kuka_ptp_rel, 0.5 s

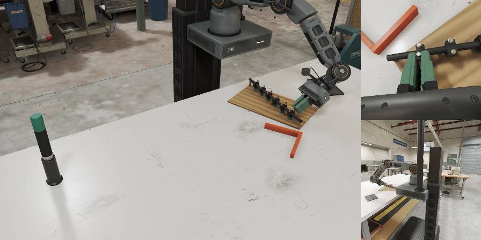R joints -9 76 58 -53 76 -45, 611 -61 54, -12 -80 -59, -99 15 0, 6. Torso joints 525. Base. Camera 1317 -970 732, -71 41 -57, 50 86 -1

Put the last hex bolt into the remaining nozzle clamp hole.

PTP_REL {A1 0.09, A2 0.19, A3 -0.21, A4 -0.05, A5 -0.03, A6 -0.07}
GRIP(0.0)
